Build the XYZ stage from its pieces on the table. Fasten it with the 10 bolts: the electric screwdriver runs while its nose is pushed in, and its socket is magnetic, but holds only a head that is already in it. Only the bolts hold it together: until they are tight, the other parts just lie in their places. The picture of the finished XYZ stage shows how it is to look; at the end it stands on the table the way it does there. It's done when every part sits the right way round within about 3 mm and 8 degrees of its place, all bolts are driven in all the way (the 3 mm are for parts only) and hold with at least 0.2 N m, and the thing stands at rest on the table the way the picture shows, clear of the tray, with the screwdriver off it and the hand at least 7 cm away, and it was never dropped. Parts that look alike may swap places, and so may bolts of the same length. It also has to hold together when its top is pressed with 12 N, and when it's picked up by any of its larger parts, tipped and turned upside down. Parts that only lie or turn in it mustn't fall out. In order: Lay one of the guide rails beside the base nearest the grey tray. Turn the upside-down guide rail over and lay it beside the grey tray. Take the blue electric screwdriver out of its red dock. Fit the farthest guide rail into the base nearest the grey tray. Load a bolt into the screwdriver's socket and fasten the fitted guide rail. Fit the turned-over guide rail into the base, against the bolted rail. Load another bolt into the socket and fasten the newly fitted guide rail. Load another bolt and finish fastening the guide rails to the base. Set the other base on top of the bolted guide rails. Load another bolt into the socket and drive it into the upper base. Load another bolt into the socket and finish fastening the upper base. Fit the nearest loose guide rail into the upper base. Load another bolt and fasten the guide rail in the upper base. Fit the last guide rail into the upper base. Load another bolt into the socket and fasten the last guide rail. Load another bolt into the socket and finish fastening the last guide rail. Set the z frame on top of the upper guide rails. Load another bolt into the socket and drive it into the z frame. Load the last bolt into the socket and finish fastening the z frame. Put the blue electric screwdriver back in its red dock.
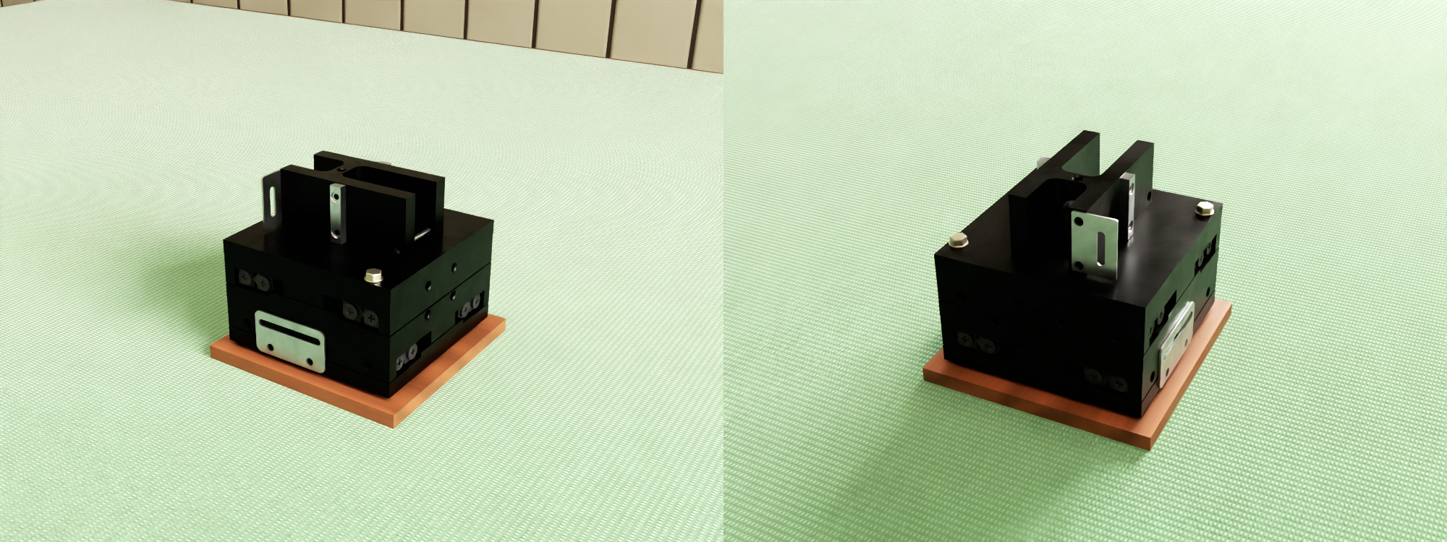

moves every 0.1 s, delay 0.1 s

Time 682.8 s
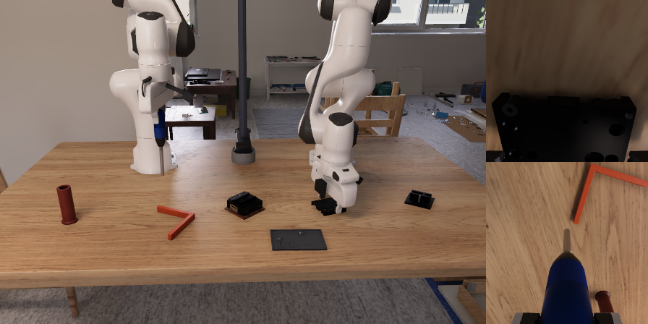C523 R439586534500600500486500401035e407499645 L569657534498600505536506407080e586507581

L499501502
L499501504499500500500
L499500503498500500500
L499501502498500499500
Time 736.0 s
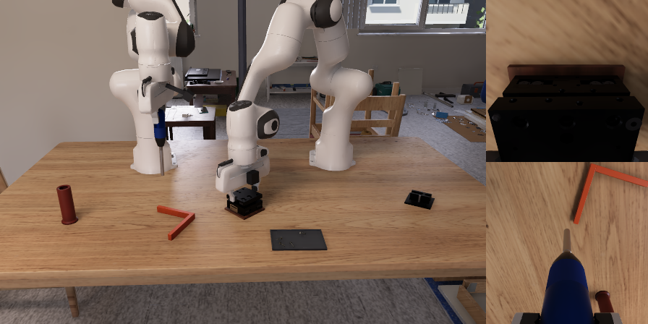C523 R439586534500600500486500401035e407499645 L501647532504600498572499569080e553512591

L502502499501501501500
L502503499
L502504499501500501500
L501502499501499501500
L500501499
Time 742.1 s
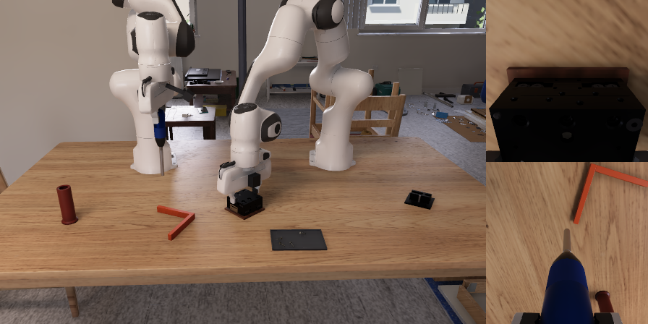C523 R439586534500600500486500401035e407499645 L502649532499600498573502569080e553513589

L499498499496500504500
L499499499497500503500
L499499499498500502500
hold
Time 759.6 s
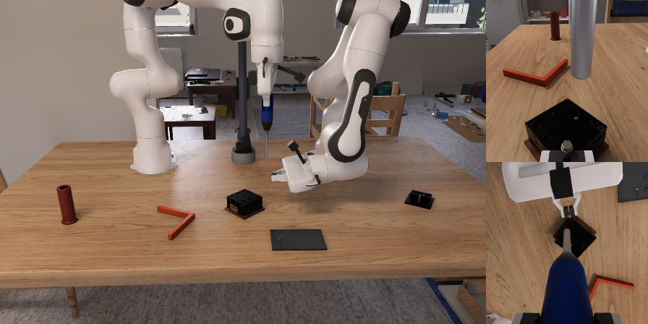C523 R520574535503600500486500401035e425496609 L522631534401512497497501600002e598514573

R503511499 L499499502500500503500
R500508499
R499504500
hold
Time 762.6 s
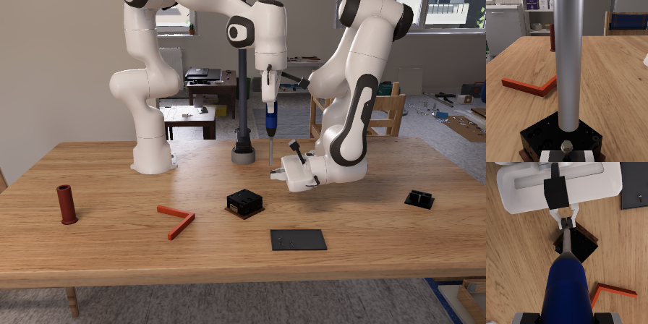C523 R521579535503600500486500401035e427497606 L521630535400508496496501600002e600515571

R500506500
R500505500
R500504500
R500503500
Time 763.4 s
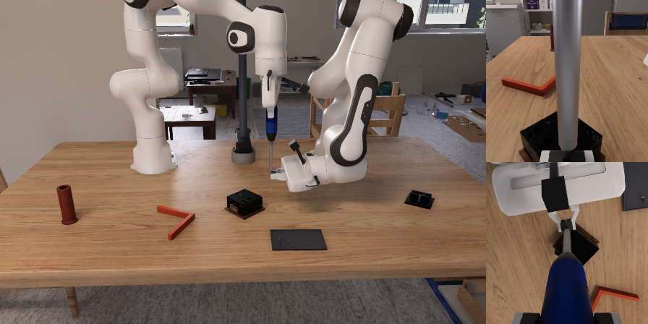C523 R522582535503600500486500401035e428497605 L521631535400508496496501600002e600515571

hold
R499500499
R500500499500500501500
R501500499
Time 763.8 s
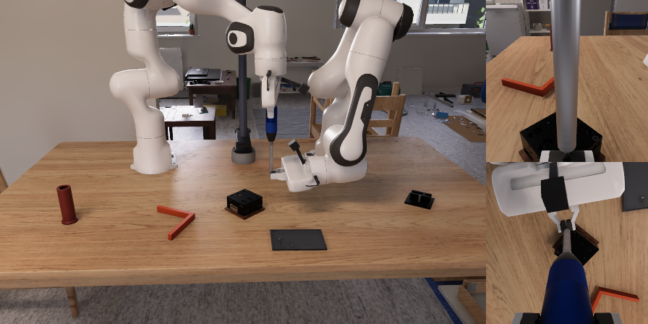C523 R521582535504600500486500401035e427497605 L521630535400508496496501600002e600515571

R501501500
R501501501
hold
R500501502
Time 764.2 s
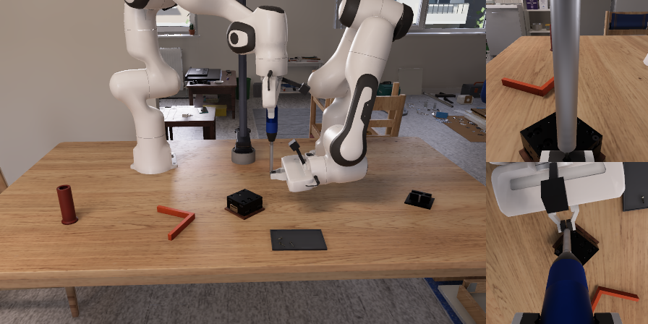C523 R522582535503600500486500401035e428498604 L521631535400508496496501600002e600515571

R499501502
R498500501
R499501500
R499502499
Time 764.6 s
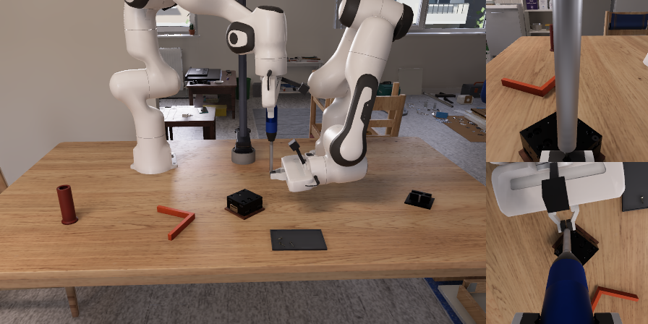C523 R521582535504600499486500401035e427497605 L521630535400508496496501600002e600515571

R500503499
R500505499
R500506500
R500504500
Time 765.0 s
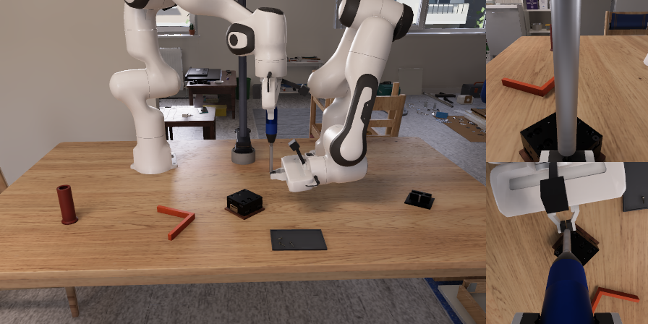C523 R521584535503600500486500401035e428498605 L521631535400508496496501600002e600515571

R499503500
R499503500
R500501500
R500500500
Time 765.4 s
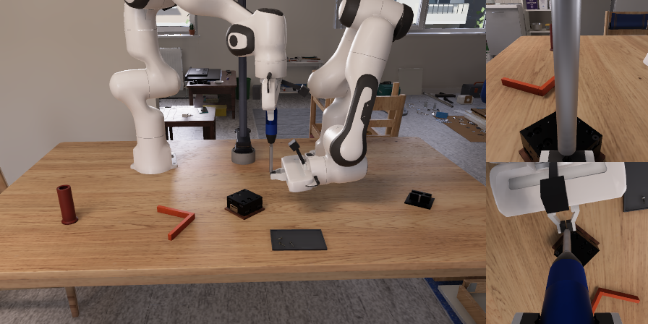C523 R521584535503600500487500401035e428498604 L521631535400508496496501600003e600515571

R500499500 L500499500
R500499500
hold
hold
hold
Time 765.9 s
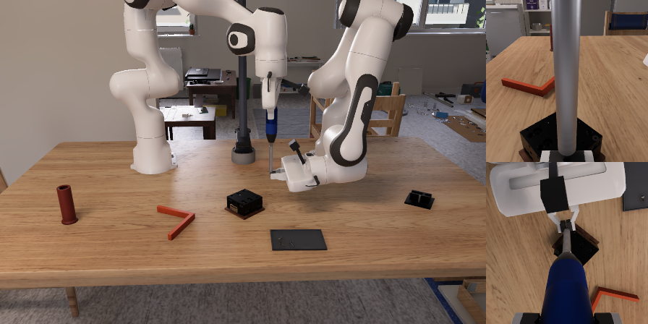C523 R522583535503600500486500401035e428498604 L521631535400508496496501600002e600515571

hold
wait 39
L500500500500500500510
hold
hold
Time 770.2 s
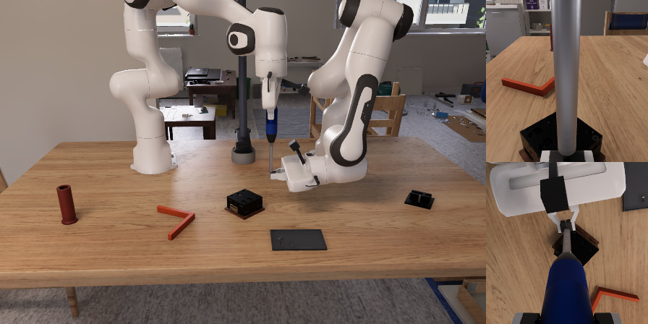C523 R522583535503600500486500401035e428498604 L521631535400508496496501600002e600515571

hold
hold
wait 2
R500498500
hold
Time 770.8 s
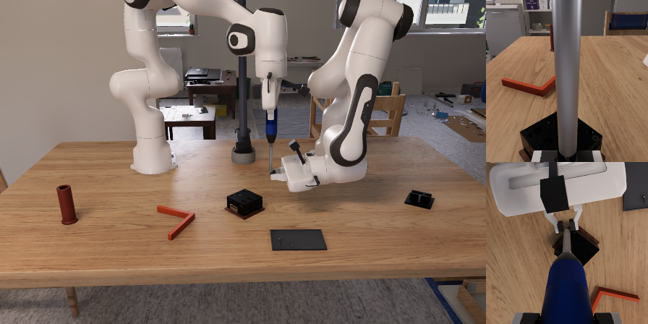C523 R521584535503600500486500401035e428498604 L521631535400508496496501600012e600515571

hold
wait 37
R500497500
R500493500 L500501500
R501488500 L500503500
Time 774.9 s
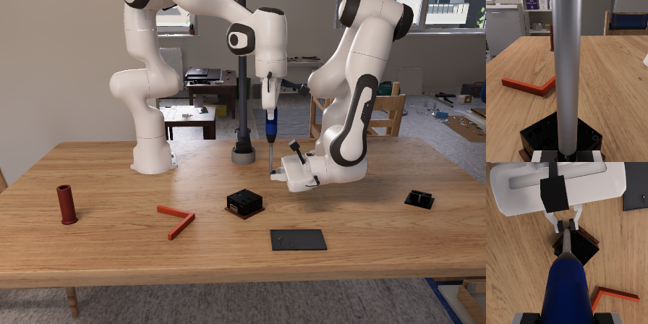C523 R521583535503600500486500401035e428498604 L521631535400508496496501600012e600515571

R501485500 L500504500
R496489498 L499504501500498499500
R489497495 L497504503500496497488
R480512490501500500500 L494503506501492494500
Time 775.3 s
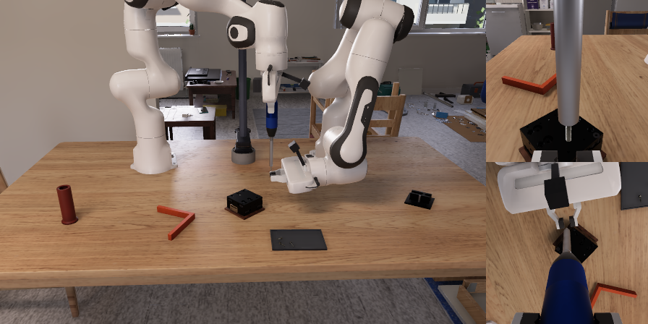C523 R521578535503600500487500401035e427497606 L521632535400508495495501600012e600516570

R472526487502500500500 L492503509502488491500
R469534486 L491503513502486489500
R471533486502500499500 L492503514502485488500
R479527490 L494502514503486489500
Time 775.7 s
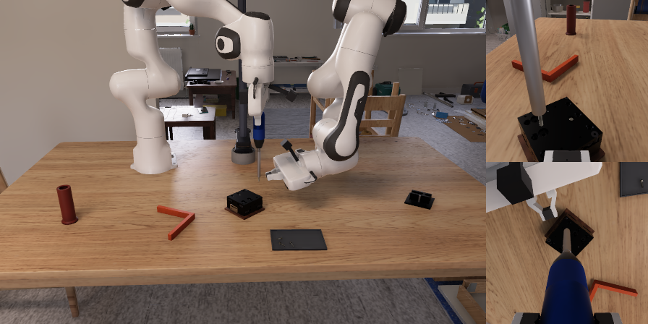C523 R511588530503600502487502401035e425497606 L518634539404520480480500598000e595511576

R489520495 L497502514503489492500
R497511499 L499501510502493495500
R499507499
L499500501500499499500
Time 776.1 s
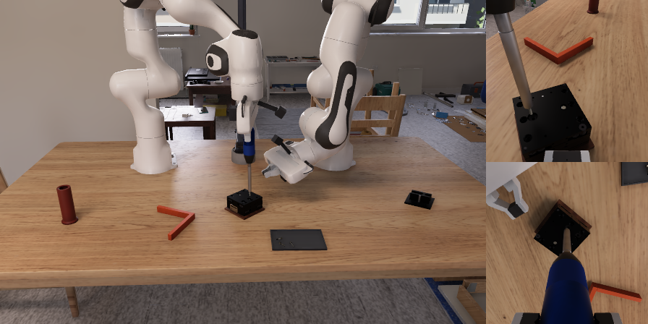C523 R505598527504600503487504401035e426497603 L517634544412532465463500593000e588505584

hold
hold
hold
hold
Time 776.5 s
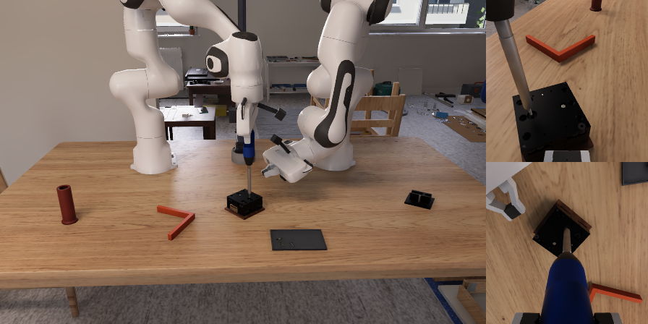C523 R505598527504600503487503401035e426498602 L516634545413533465462500593000e587505585

hold
hold
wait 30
R500501500
R499503500
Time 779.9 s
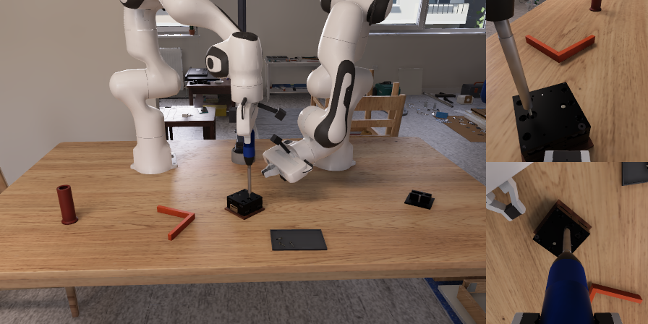C523 R505598527504600503487503401035e426498602 L516634545412533465463500593000e588505585

R498504499
R499503499
R499502500
R499502500
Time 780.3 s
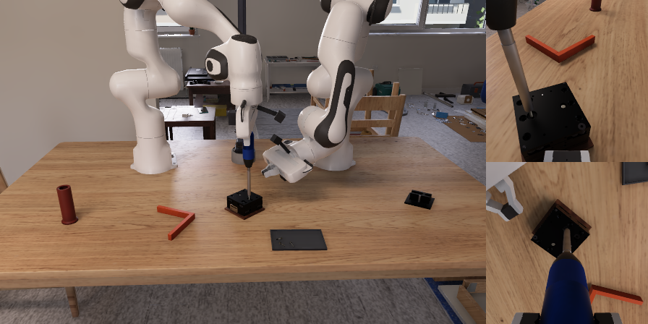C523 R504600526504600503487503401035e426498601 L516634545412533465463500593000e588505585

R499502500
hold
R499501500
R499501499
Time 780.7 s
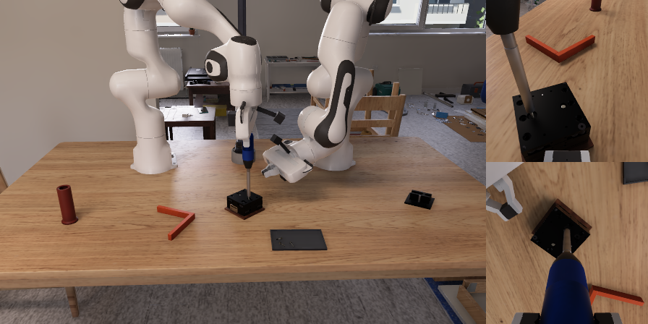C523 R504601527504600503487503401035e426498601 L516634545412533465463500593000e588505585

R500500498
R502499498
R502499500
R502499501
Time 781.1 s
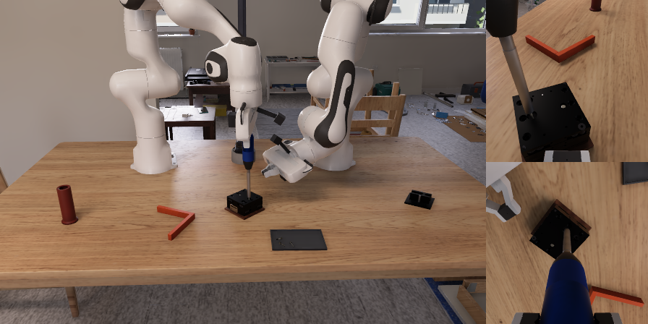C523 R504602526504600504487504401035e426498600 L516634545412533465463500593000e588505585

R501498502
hold
R499499502
hold
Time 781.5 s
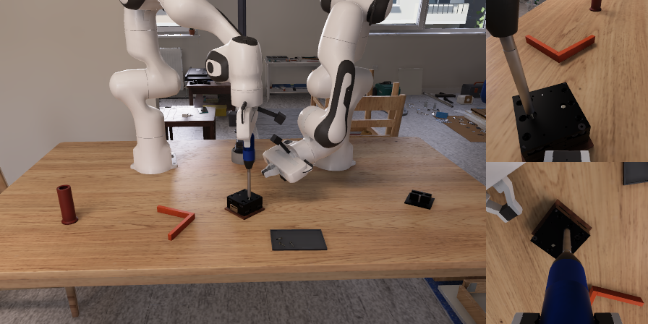C523 R504601527503600503487503401035e426498601 L516634544412533465463500593000e588505585

R498499500
R498499499
R499500499
R500501499
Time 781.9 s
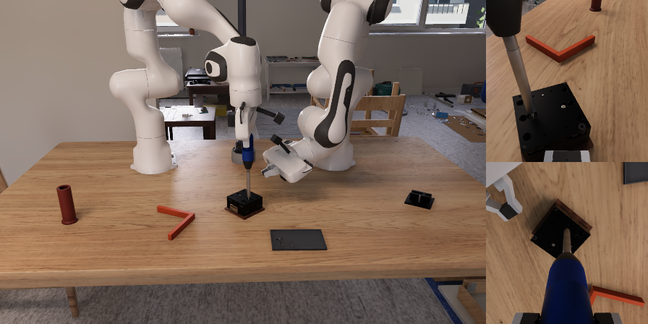C523 R504601527504600503487503401035e426498601 L516634545412533465463500593000e588505585

R501501499
R501501499500500501500
hold
hold
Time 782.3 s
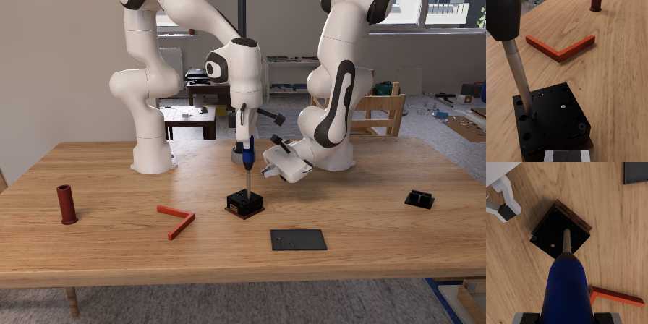C523 R504602526504600503487504401035e426498600 L516634545412533465463500593000e588505585

hold
hold
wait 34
L498501499
L494503497
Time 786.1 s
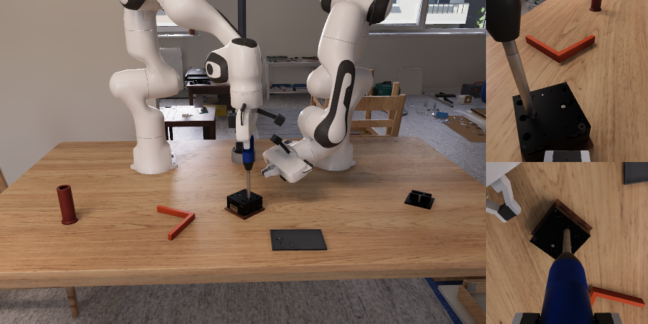C523 R504602526504600503487504401035e426498600 L516634545412533465463500593000e588505585

L487507494
L481511492
L479513491
L478513491
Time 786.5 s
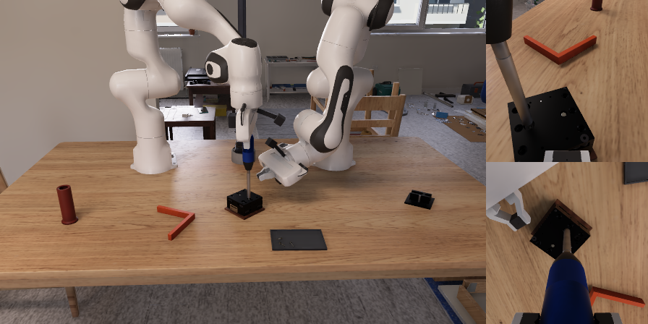C523 R504602526504600503487504401035e426498600 L511637542412533465463500593000e587509579

L481512491
L484511493
L490508496
R500499500 L495506498
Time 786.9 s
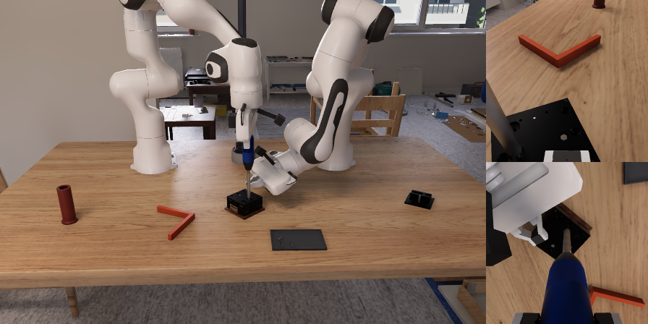C523 R504602526504600503487504401035e426498600 L503642538412533465463500593000e586516570

L498504499
L500503500
L500502500
hold
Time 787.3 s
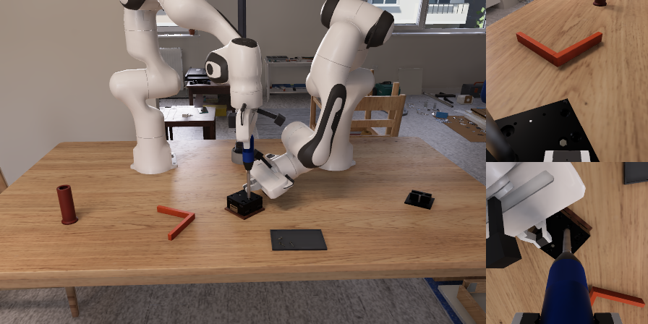C523 R504602526504600503487504401035e426498600 L501645538412533465463500593000e585518568

L500501500
hold
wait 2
L500501500
hold
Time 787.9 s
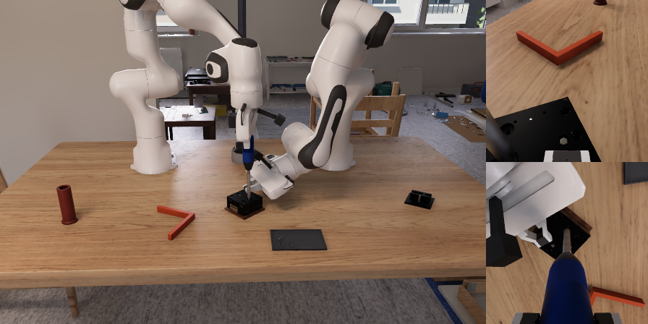C523 R504602526504600503487504401035e426498600 L501645538412533465463500593000e585519567

L500501500
L500501500
hold
L500502500
hold
L500503501
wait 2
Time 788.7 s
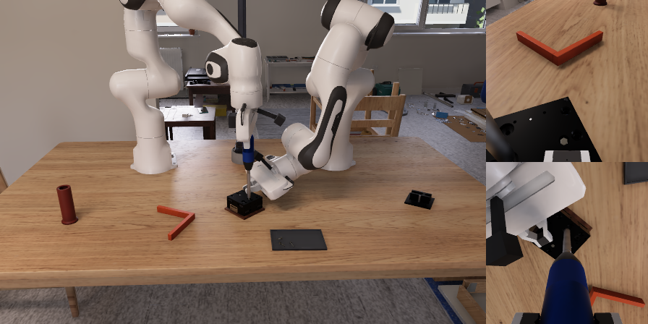C523 R504602526504600503487504401035e426498600 L501645538412532465463500593000e585519567

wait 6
R500501500
R500504500
R500505500
R500503500
R500504500
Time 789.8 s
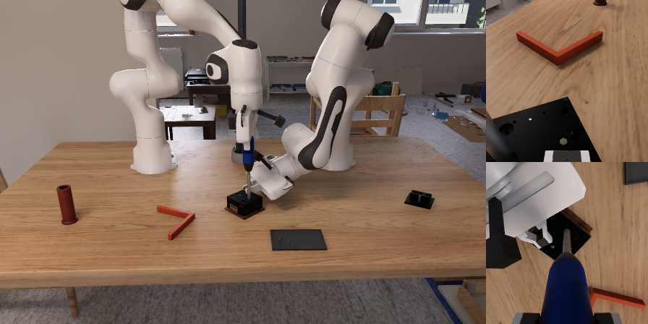C523 R504603526503600503487504401035e427498600 L501645538412532465463500593000e585519567

R499505500
hold
hold
hold
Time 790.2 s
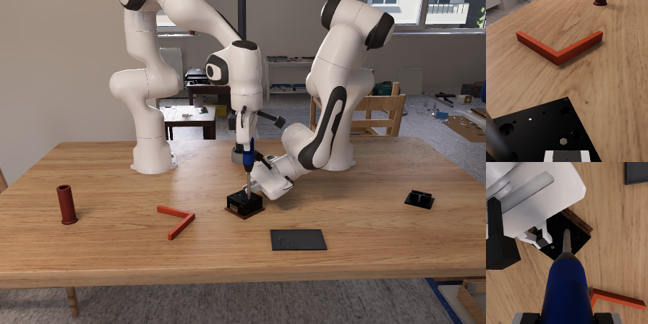C523 R504604526504600504487504401035e427499599 L501645538412532465463500593000e585519567

hold
hold
hold
hold
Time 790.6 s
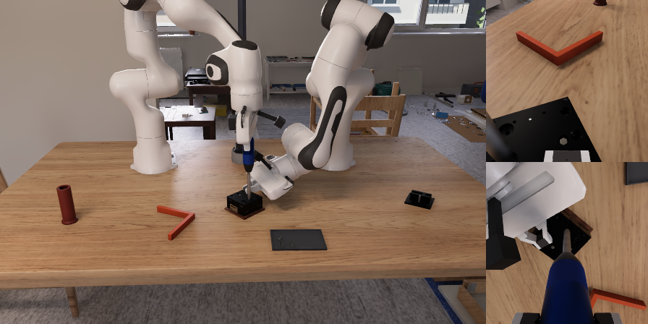C523 R504604526504600504487504401035e427499599 L501645538412532465463500593000e585519567

R500504500
hold
R499504500
R499504500
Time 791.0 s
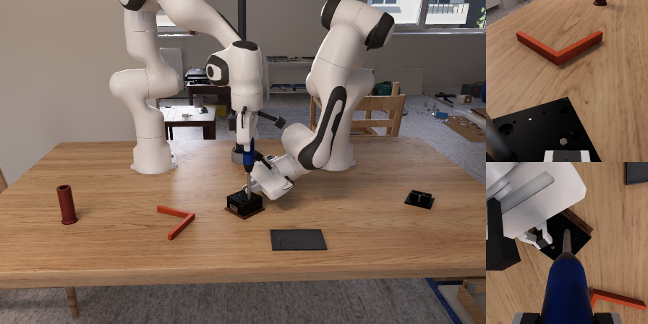C523 R504604526503600504487504401035e427499599 L501645538412532465463500593000e585519567

R499505500
hold
hold
hold
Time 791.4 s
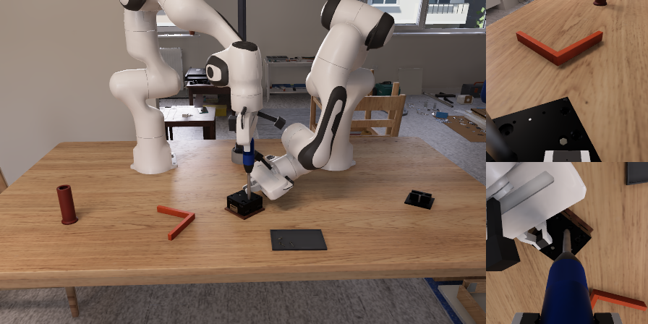C523 R504604526503600504487504401035e427499599 L501645538412532465463500593000e585519567

R499505500
hold
R499505500
R499505500
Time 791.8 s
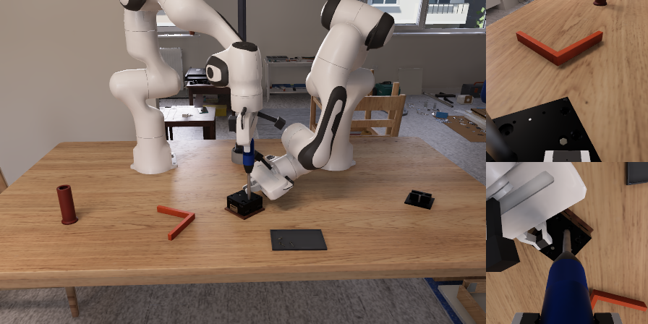C523 R504605526504600504487504401035e427499599 L501645538412532465463500593000e585519567

hold
R499506500
hold
hold
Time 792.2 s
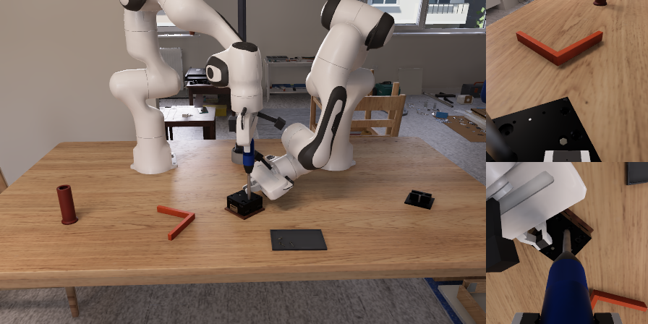C523 R504605526503600504487504401035e427499598 L501645538412532465463500593000e585519567

hold
R499505501
hold
hold
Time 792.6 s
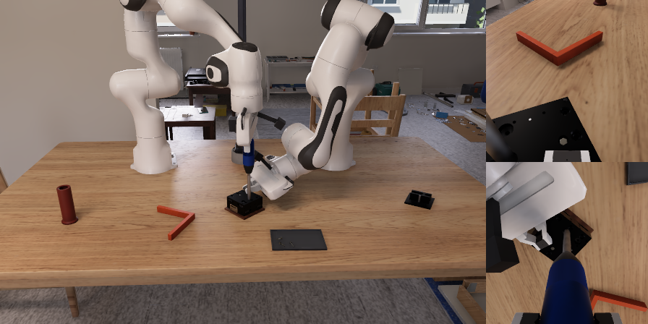C523 R504605526504600504487504401035e427499598 L501645538412532465463500593000e585519567

hold
hold
hold
hold
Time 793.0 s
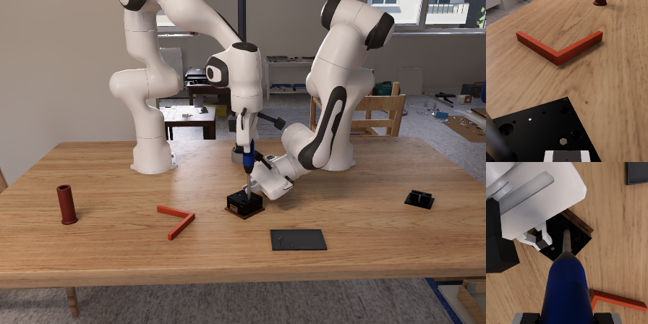C523 R504605526504600504487504401035e427499598 L501645538412532465463500593000e585519567

hold
hold
hold
R499505500
